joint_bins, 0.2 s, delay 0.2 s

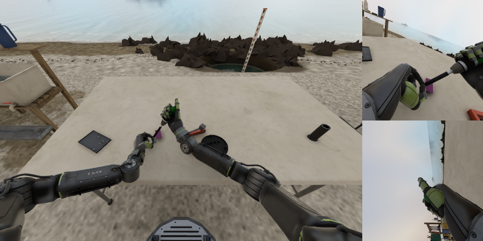R joints 40 11 -66 73 67 35 103, 570 87 213, 17 68 71, 97 0 -23, 0, tips 65 95 80, 22 45 80, 5 36 70, -11 33 67, -29 47 75. L joints 42 49 -84 114 -28 -64 160, 511 144 42, 65 -56 -52, -71 -68 -15, 0, tips 17 -41 106, 19 -54 107, 7 -45 63, -10 -43 56, -22 -42 51. Torso joints 371. Base. Head 0 45. Camera 104 1 582, 71 0 -71, 0 -100 0

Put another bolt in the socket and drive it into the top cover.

128 128 128 127 128 128 128 0 128 128 128 128 128 128 128 128 128 128 128 128 128 128 128 128 128 128 128 128 128 128 0 128 128 128 128 128 128 128 128 128 128 128 128 128 128 128 128 128 128 128 128 128
